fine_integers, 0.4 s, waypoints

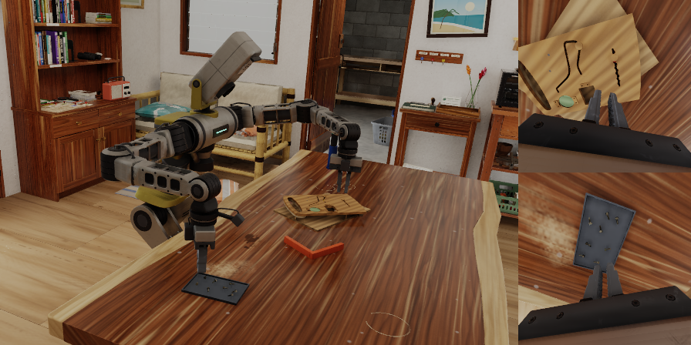R 365 -556 69, -1 -1 -100, 59 -81 0, 10. L 545 132 96, 1 -6 -100, 98 18 0, 14. Base. Camera 888 -1469 669, -37 88 -31, 91 41 6
36517,-55609,6917,29811,9634,-197,979,54543,13214,9597,19833,23762,-584,1433,0,0,0

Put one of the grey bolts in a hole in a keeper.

42097,-55427,5897,28991,9003,-3787,989,54561,13220,9575,19834,23764,-585,1434,-6,0,1
